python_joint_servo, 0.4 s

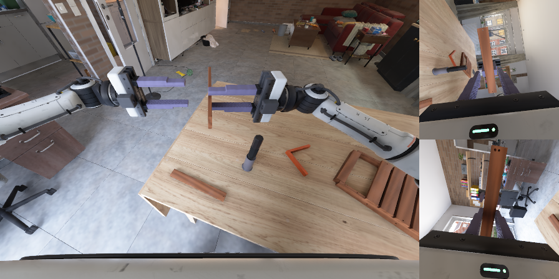R joints 58 48 -60 99 -27 46 11, 468 -8 355, 0 100 0, -1 0 -100, 35. L joints 75 55 -82 90 -6 55 -6, 493 74 356, 0 -100 1, 0 1 100, 52. Torso joints 366. Base. Head 0 50. Camera 147 0 571, 64 0 -77, 0 -100 0
right.servo_j([1.015, 0.843, -1.054, 1.732, -0.474, 0.810, 0.191])
right.gripper.move(0.035)
left.servo_j([1.302, 0.969, -1.429, 1.579, -0.096, 0.965, -0.096])
left.gripper.move(0.052)
torso.move(0.366)
base.move(0.000, 0.000, 0.000)
head.move(-0.001, 0.873)

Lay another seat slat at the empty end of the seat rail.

right.servo_j([1.014, 0.843, -1.054, 1.732, -0.474, 0.810, 0.190])
right.gripper.move(0.000)
left.servo_j([1.303, 0.877, -1.430, 1.576, -0.116, 0.879, -0.085])
left.gripper.move(0.048)
